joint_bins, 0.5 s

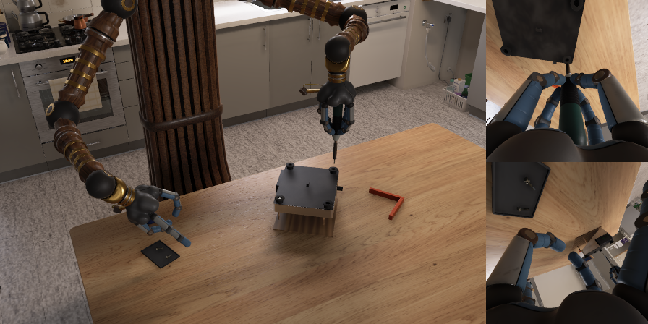R joints 72 44 -85 81 88 -83 -87, 630 -296 889, -1 70 -71, -2 71 70, 16, tips 0 -18 163, 145 0 157, 0 17 163, -146 0 157. L joints 58 73 -91 108 71 -96 63, 644 307 1064, 0 4 -100, -97 -24 -1, 24, tips 0 22 178, 17 1 178, 0 -21 177, -28 1 178. Torso joints 487. Base. Camera 1850 -609 1832, -78 36 -51, 44 90 -4

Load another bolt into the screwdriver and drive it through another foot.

131 139 110 148 101 134 91 20 128 128 128 128 128 128 128 128 128 128 128 128 128 128 128 128 128 128 128 12 128 128 128 128 128 128 128 128 128 128 128 128 128 128 128 128
